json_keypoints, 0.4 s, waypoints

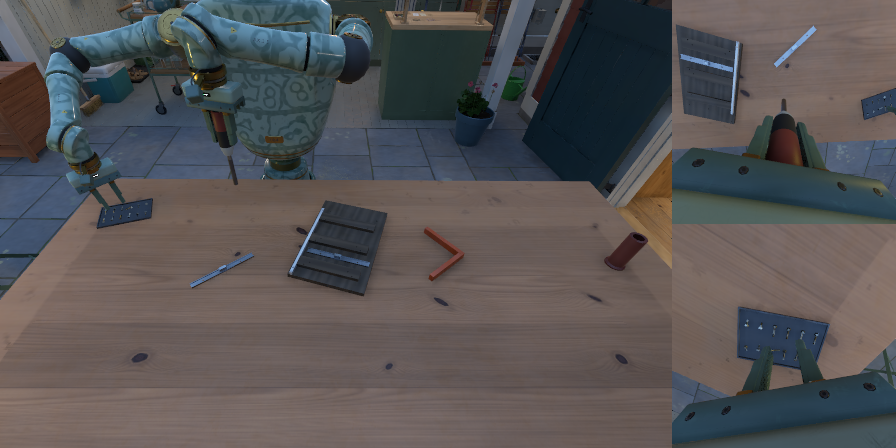R 377 -454 59, -2 7 -100, 67 -74 -7, 33. L 452 -50 316, 0 0 -100, -27 -96 1, 32. Base. Camera 1119 200 690, -72 0 -69, -1 100 1
{"right": {"points": [379.9, -462.8, 179.0, 359.5, -434.6, 61.1, 394.8, -473.4, 57.5]}, "left": {"points": [452.3, -49.8, 436.5, 444.9, -75.3, 316.6, 458.8, -25.6, 316.3]}, "base": [0.0, 0.0, 0.000]}

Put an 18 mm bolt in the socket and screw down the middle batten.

{"right": {"points": [379.9, -454.6, 178.2, 375.4, -439.7, 58.2, 384.8, -468.8, 58.2]}, "left": {"points": [452.0, -49.6, 437.5, 446.0, -70.3, 317.6, 457.2, -30.2, 317.4]}}
